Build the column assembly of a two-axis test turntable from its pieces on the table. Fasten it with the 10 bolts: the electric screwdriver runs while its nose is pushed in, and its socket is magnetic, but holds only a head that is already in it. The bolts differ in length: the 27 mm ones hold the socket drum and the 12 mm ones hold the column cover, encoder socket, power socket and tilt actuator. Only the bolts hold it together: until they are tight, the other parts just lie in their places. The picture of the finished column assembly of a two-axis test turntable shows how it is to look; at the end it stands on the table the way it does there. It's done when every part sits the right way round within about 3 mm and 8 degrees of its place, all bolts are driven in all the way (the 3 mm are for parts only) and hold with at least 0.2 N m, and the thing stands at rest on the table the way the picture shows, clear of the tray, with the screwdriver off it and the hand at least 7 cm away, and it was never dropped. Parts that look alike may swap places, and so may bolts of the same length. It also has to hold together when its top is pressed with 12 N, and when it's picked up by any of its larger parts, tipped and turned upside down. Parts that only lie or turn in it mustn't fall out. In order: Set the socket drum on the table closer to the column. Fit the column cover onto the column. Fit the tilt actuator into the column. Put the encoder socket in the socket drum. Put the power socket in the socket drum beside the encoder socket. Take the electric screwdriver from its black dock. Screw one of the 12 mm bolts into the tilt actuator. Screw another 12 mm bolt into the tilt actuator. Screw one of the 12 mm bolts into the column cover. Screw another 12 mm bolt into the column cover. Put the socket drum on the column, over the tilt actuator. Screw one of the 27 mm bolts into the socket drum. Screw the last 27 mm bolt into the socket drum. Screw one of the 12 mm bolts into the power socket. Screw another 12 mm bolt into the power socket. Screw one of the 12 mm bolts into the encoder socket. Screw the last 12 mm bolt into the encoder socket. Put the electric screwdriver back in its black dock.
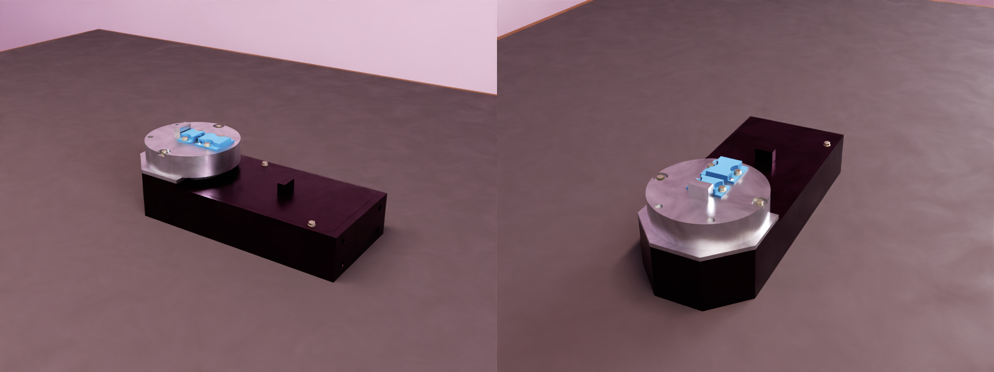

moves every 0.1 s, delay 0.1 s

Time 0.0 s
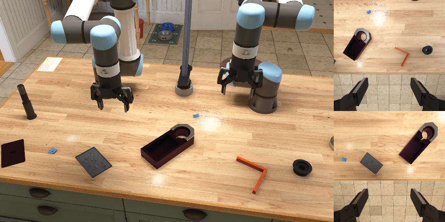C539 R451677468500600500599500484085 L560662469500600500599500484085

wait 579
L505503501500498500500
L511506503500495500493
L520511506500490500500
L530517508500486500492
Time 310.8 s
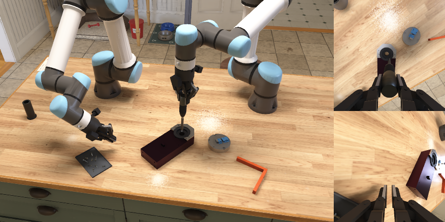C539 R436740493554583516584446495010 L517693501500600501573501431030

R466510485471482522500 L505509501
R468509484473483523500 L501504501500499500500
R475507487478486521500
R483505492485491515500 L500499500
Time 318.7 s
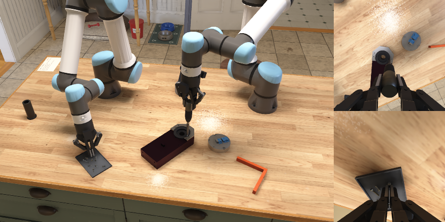C539 R416749484512596475590500544002 L521699502500600500577500437030

R500489500
L501499499
L502500500
L501500501
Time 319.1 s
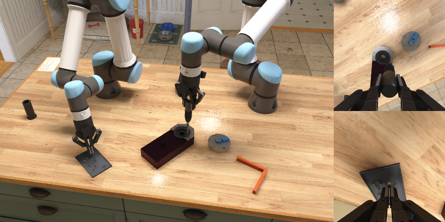C539 R416746484512596475590500544002 L521699501500600500577500437030

L500500501
hold
L500500500
hold
hold
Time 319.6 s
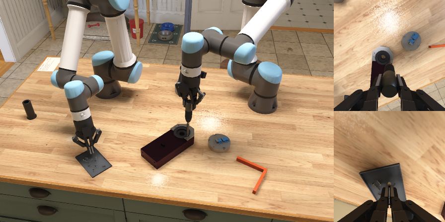C539 R416746484512596475590500544002 L521700502500600500577500437030

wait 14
L500500500
hold
L500501500
L500502500
L500502500
L500501500
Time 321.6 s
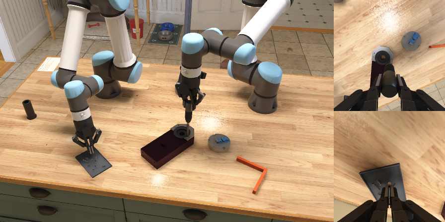C539 R416746484512596475590500544002 L521700502500600500577500437030

hold
L500500500
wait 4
R501497501501501499500
R504493502502503497500
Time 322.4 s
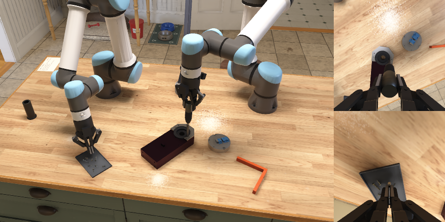C539 R416746484512596475590500544002 L521701502500600501577500437030

R515489506508509491500 L500500500
R529487513517517482500 L500502500
R538485516523523478500 L500503500
R542485518528527476500 L500504500
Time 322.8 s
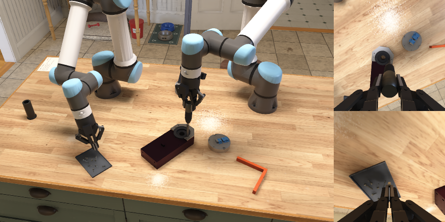C539 R423741487523596485594482530002 L521701502500600501577500437030

R543486518531528478500 L500504500
R542485518533528480500 L500504500
R541485519536528482500 L501504499
R539485519538527483500
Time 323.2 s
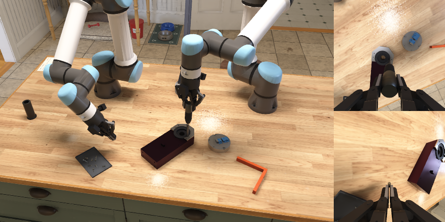C539 R442735495551585510584453474002 L521702502500600501577500437030

R538486519540526486500
R539486519542526488500
R540488518540523490500 L500504500
R536492515534518493500
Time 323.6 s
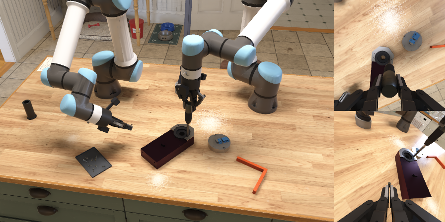C539 R459729504574561528553471421002 L521702501500600501577501437030

R529497512524512495500
R519502508511505497500
R510504505504502499500
R504502502
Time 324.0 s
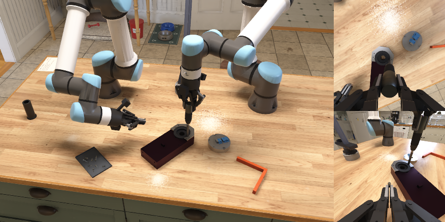C539 R472727509583545532536499407002 L521702501500600501577501437030

hold
hold
hold
L500504500
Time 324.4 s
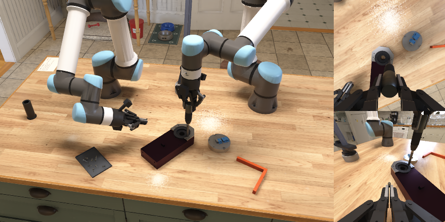C539 R473727509584545532535500406002 L521702501500600501577501437030

hold
hold
hold
L500504500
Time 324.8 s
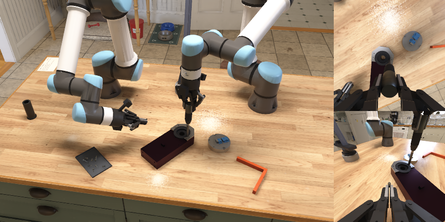C539 R473727509584545532535500406002 L521702502500600501577501437030

hold
hold
L500504500
hold
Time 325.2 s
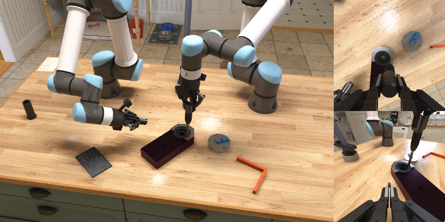C539 R473727509584545532535500406002 L521702502500600501577501437030

L500504500
hold
L500504500
hold
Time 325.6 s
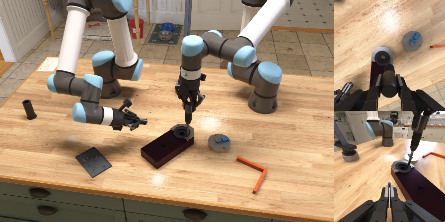C539 R473727509584545532535500406002 L521702502500600501577501437030

hold
hold
hold
L500504501
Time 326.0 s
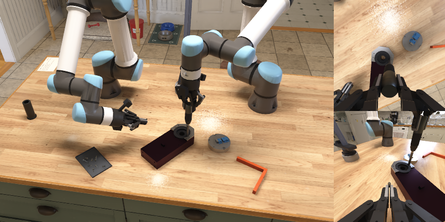C539 R473727509584545532535500406002 L521702502500600501577500437030

hold
hold
hold
hold
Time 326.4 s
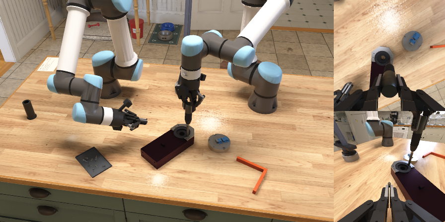C539 R473727509584545532535500406002 L521703502500600500577500437030

hold
hold
hold
hold
